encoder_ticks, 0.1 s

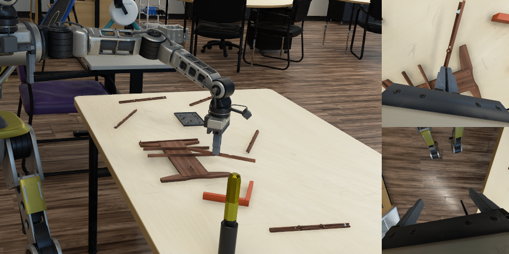R joints 101 19 -65 105 -71 114 -88, 338 -42 1111, -1 -1 -100, -1 100 -1, 110. L joints 87 78 -108 63 -81 71 20, 388 603 822, 0 0 -100, 59 -81 0, 3. Torso joints 378. Base. Camera 1586 -457 1481, -74 58 -34, 60 80 7
3199,2260,1310,3238,1239,3349,1051,110,3039,2932,817,2767,1129,2856,2275,3,378,0,0,2048

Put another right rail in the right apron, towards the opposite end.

3199,2260,1310,3236,1238,3350,1049,110,3038,2930,816,2765,1130,2857,2274,0,378,-24,0,2048
